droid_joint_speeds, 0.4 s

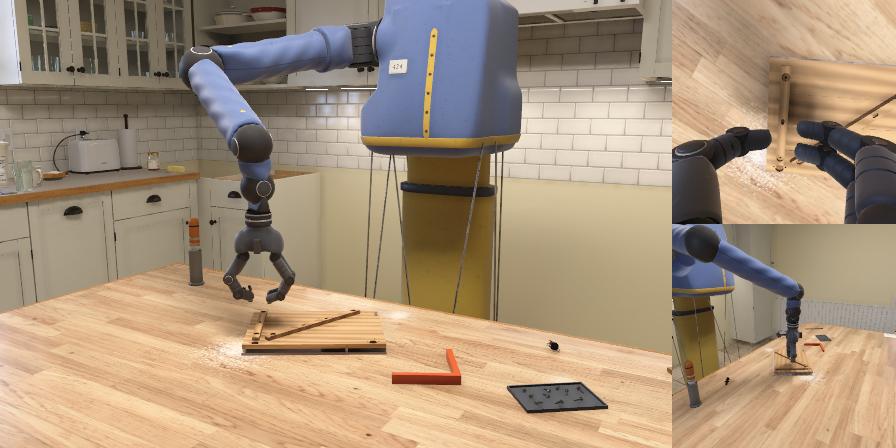R joints 81 23 -111 85 -66 -6 29, 786 -83 87, 0 0 -100, -55 83 0, 27, tips 0 -26 158, 15 24 160, -15 24 160. Torso joints 876. Base. Camera 1829 785 523, -83 -53 -19, -54 84 0

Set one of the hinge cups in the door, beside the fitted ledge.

[0.03, 0.10, 0.03, 0.14, -0.04, -0.02, 0.15, 0.91, 0.000, 0.019, -0.008, 0.000, -0.012, -0.004, 0.000, -0.012, -0.004, 0.004, 0.000, 0.000, 0.000]
